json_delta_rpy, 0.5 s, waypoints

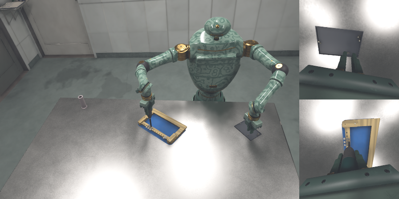R 536 -465 176, 0 -1 -100, -89 46 0, 35. L 601 183 50, 0 1 -100, 90 44 0, 16. Base. Camera 1646 -253 1282, -74 -13 -66, -8 99 -11

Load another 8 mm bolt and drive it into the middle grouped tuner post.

{"right": {"position": {"x": 0.5, "y": -0.4, "z": -6.9}, "rotation": {"roll": 0.1, "pitch": 0.3, "yaw": 0.0}, "grip": 0.23}, "left": {"position": {"x": 0.6, "y": -0.4, "z": -0.1}}, "base": {"forward": 0.0, "left": 0.1, "turn_left": 0.0}}
